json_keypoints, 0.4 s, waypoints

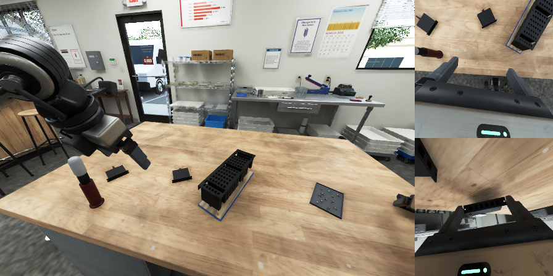R 598 -607 39, 59 -36 -72, 52 85 1, 93. L 347 280 288, 42 0 -91, -13 -99 -6, 108. Base. Camera 129 22 478, 87 22 -45, 24 -97 0
{"right": {"points": [527.4, -564.2, 126.1, 569.0, -655.2, 39.0, 627.8, -558.6, 39.6]}, "left": {"points": [296.7, 279.7, 397.2, 339.5, 216.3, 284.8, 355.5, 342.9, 292.1]}, "base": [0.0, 0.0, 0.000]}

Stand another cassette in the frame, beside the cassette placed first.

{"right": {"points": [555.1, -508.1, 226.4, 549.2, -587.6, 123.8, 630.9, -529.9, 123.1]}, "left": {"points": [296.7, 279.7, 396.9, 339.4, 216.2, 284.5, 355.4, 342.9, 291.8]}}
